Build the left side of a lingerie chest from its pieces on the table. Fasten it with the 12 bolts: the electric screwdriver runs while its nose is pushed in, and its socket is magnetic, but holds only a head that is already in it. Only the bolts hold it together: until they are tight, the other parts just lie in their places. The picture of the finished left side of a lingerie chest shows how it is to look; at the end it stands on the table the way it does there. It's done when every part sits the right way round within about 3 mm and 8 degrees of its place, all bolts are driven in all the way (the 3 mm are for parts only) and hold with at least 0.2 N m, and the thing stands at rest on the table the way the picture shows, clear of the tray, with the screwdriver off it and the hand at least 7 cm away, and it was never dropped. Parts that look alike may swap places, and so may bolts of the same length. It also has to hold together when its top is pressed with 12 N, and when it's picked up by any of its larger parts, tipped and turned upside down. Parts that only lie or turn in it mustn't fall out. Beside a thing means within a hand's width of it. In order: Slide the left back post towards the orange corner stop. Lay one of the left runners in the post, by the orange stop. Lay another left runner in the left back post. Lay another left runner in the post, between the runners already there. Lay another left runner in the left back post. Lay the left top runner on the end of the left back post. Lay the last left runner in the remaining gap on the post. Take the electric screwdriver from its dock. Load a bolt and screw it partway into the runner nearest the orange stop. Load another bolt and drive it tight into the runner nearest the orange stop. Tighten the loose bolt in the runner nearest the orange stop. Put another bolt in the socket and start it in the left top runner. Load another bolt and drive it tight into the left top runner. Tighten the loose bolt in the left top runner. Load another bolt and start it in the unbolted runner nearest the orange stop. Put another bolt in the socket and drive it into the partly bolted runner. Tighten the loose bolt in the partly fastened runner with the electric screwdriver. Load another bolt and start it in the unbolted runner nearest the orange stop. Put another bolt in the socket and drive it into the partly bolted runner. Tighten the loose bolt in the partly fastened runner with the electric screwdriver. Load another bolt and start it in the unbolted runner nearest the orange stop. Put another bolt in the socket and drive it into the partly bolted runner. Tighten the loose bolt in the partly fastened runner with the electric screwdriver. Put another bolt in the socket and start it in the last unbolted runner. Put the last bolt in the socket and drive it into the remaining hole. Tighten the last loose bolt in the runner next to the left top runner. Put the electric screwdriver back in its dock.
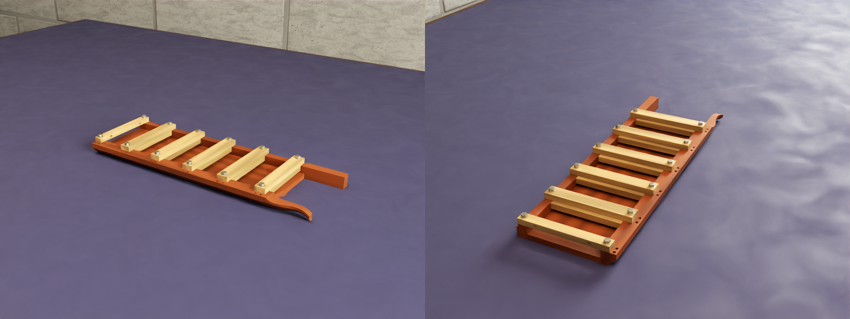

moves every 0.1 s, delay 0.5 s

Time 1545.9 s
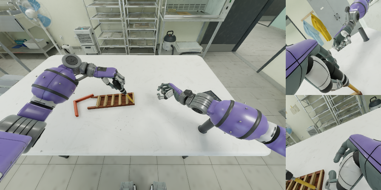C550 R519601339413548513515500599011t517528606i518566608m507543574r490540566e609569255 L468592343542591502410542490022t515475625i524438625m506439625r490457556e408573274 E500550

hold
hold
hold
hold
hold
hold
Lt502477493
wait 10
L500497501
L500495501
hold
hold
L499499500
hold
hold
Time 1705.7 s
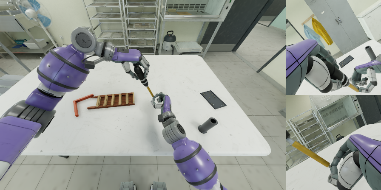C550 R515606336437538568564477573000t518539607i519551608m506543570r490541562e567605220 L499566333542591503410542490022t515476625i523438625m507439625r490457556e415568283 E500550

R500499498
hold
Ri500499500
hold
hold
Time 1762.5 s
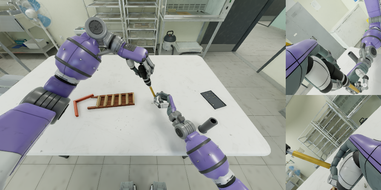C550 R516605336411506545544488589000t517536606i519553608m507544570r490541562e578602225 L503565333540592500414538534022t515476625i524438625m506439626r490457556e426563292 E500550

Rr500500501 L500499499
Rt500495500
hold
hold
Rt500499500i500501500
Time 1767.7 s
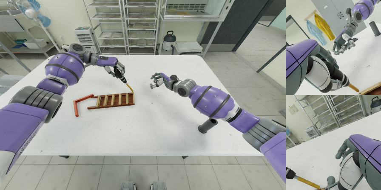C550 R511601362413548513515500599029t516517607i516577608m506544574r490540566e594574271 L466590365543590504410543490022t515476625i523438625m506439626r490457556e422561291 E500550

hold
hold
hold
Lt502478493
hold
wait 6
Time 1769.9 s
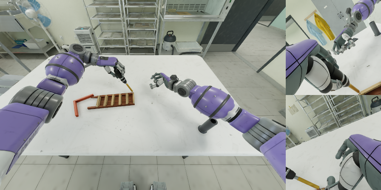C550 R511601362413548513515500599029t516517607i516577608m506544574r490540566e594574271 L466590365543590504410543490022t515476624i523438625m506439626r490457556e422561291 E500550

L500502500
hold
hold
hold
hold
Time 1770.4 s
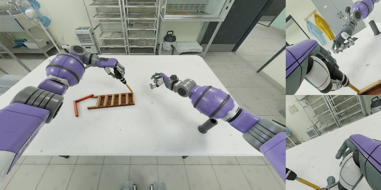C550 R511601362413548513515500599029t516517607i516577608m506544574r490540566e594574271 L466592365543590504410543490022t515476624i523438625m506439626r490457556e422561291 E500550

hold
hold
Lm500512494
hold
hold
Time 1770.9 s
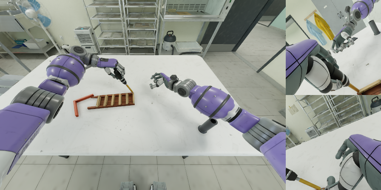C550 R511601362413548513515500599029t516517607i516577608m506544574r490540566e594574271 L466592365543590504410543490022t515476624i523438625m506439626r490457556e422561291 E500550

hold
Lm499511495
hold
hold
hold
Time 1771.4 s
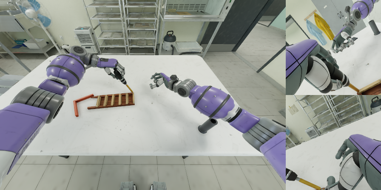C550 R511601362413548513515500599029t516517607i516577608m506544574r490540566e594574271 L466592365543590504410543490022t515476624i523438625m506439625r490457556e422561291 E500550

hold
hold
hold
hold
hold
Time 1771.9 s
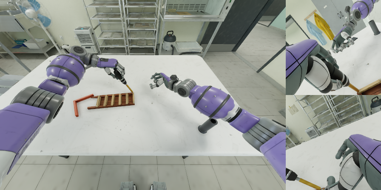C550 R511601362413548513515500599029t516517607i516577608m506544574r490540566e594574271 L466592365543590504410543490022t515476624i523438625m505439625r490457556e422561291 E500550

hold
hold
hold
hold
hold
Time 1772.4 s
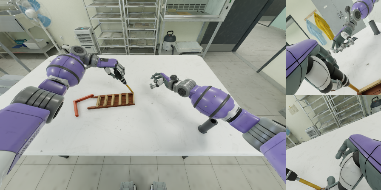C550 R511601362413548513515500599029t516517607i516577608m506544574r490540566e594574271 L466592365543590504410543490022t515476624i523438625m505439625r490457556e422561291 E500550

hold
hold
hold
hold
Lt501477494
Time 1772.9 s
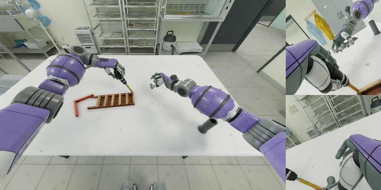C550 R511601362413548513515500599029t516517607i516577608m506544574r490540566e594574271 L466592365543590504410543490022t515476624i523438625m505439625r490457556e422561291 E500550

hold
hold
Li499508498
hold
hold
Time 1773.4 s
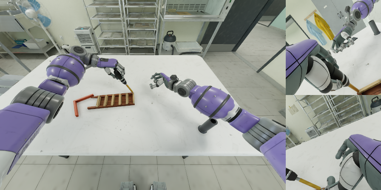C550 R511601362413548513515500599029t516517607i516577608m506544574r490540566e594574271 L466592365543590504410543490022t515476624i523438625m505439625r490457556e422561291 E500550

Li499509497
hold
L505498500500500503500
L513495501499500509500
L520493502499500513500
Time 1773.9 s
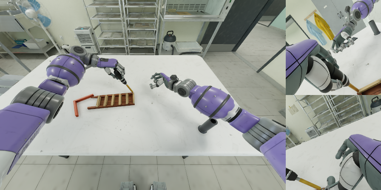C550 R511601362413548513515500599029t516517607i516577608m506544574r490540566e594574271 L466592365543590504410543490022t515475625i524438625m505439625r490457556e422561291 E500550

L523493502499500514500t501477493
R500500500 L522495502499500514500
L522496502498500514500
L522497502498500514500
L522498501499500514500
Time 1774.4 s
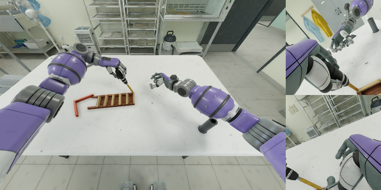C550 R511601362413548513515500599029t516517607i516577608m506544574r490540566e594574271 L470591365533594503406533489022t515476625i524438625m505439625r490457556e424560292 E500550

L517499500499500512500
L509499500
hold
Li498509497
hold
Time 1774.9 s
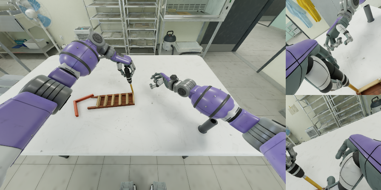C550 R511601362413548513515500599029t516517607i516577608m506544574r490540566e594574271 L480590366508600500401508489022t515475625i524438625m505439626r490457556e431554297 E500550

hold
hold
hold
hold
hold
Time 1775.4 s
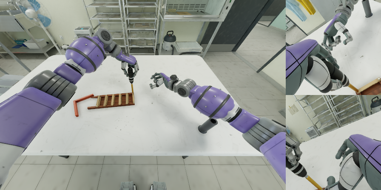C550 R511601362413548513515500599029t516517607i516577608m506544574r490540566e594574271 L482590366503600499401503489022t515475625i524438625m505439626r490457556e434553298 E500550

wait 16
Lt502477493
hold
hold
hold
hold
hold
hold
hold
hold
hold
hold
hold
hold
hold
L501498500
hold
L501498500
hold
L501501500
L501503500
hold
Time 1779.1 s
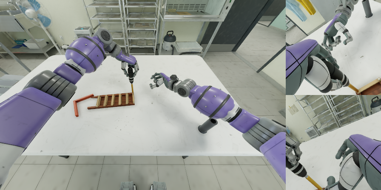C550 R511601362413548513515500599029t516517607i516577608m506544574r490540566e594574271 L483590366503600500401503489022t515475625i524438625m505439626r490457556e434553298 E500550

hold
Li498510497
hold
hold
hold
hold
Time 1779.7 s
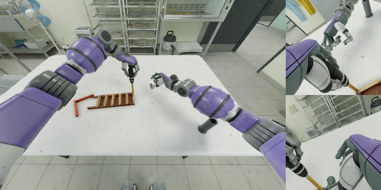C550 R511601362413548513515500599029t516517607i516577608m506544574r490540566e594574271 L483590366503600500401503489022t515475625i524438625m505439626r490457556e434553298 E500550

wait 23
L500499500
L500497500
hold
L499497500
hold
hold
L500501500
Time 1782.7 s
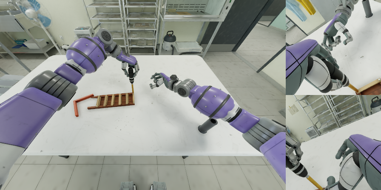C550 R511601362413548513515500599029t516517607i516577608m506544574r490540566e594574271 L483590366503600499401503489022t515475625i524438625m505439626r490457556e434553298 E500550

L500504501
Le498499500
hold
hold
hold
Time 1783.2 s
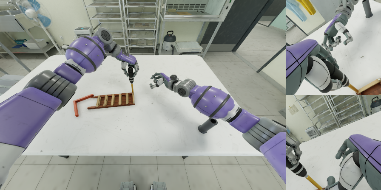C550 R511601362413548513515500599029t516517607i516577608m506544574r490540566e594574271 L483590366503600500401503489022t515475625i524438625m505439626r490457556e434553298 E500550

Li498511496
hold
hold
hold
hold
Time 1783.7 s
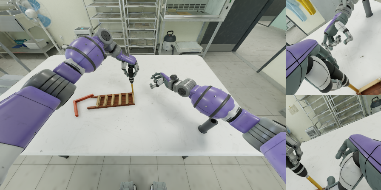C550 R511601362413548513515500599029t516517607i516577608m506544574r490540566e594574271 L483590366503600500401503489021t515475624i524438625m505439626r490457556e433552299 E500550

hold
hold
Lt501478493
Lm501511495
hold
Li498510497
Lm499510496
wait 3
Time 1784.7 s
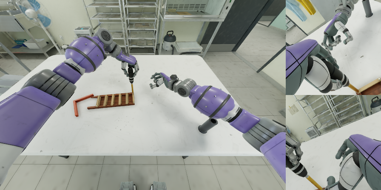C550 R511601362413548513515500599029t516517607i516577608m506544574r490540566e594574271 L483590366503600500401503489022t515475624i524438625m506439625r490457556e433552299 E500550

hold
Lm500511495
hold
Lt502478494
hold
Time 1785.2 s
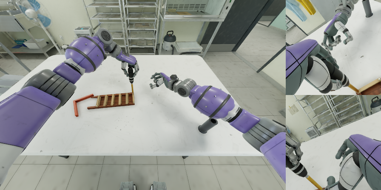C550 R511601362413548513515500599029t516517607i516577608m506544574r490540566e594574271 L483590366503600500401503489022t515475624i523438625m506439626r490457556e433552299 E500550

hold
hold
hold
hold
Lt503477494
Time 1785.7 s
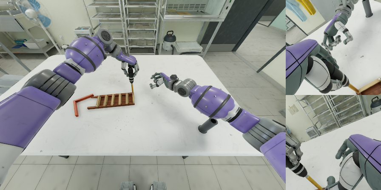C550 R511601362413548513515500599029t516517607i516577608m506544574r490540566e594574271 L483590366503600500401503489022t515475624i523438625m507439626r490457556e433552299 E500550

hold
hold
hold
hold
hold
L500499500t501477493
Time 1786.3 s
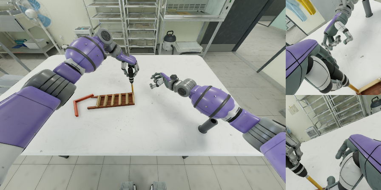C550 R511601362413548513515500599029t516517607i516577608m506544574r490540566e594574271 L483590366503600500401503489022t515476624i523438625m507439625r490457556e433552299 E500550

L500498500
L501497500
hold
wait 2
L500501500
L500502499
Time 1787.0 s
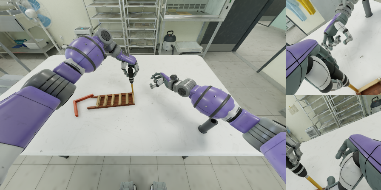C550 R511603361414548514516500599029t516517607i516577608m506544574r490540566e594576270 L483592365503600499401503489022t516475625i523438625m507439625r490457556e434554298 E500550

L500502499
hold
hold
hold
hold
hold
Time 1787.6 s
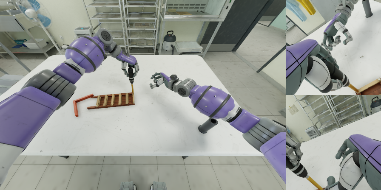C550 R511603361414548514516500599029t516517607i516577608m506544574r490540566e594576270 L484592365503600500401503489022t516475625i523438625m507439625r490457556e433555298 E500550

hold
hold
hold
hold
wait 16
Li499510497
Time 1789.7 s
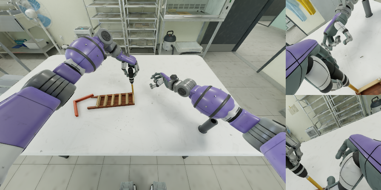C550 R511603361414548514516500599029t516517607i516577608m506544574r490540566e594576270 L484592365503600500401503489022t516475625i523438625m507439625r490457556e433555298 E500550

hold
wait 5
L500501500
L500502500
L500504500
L500505500
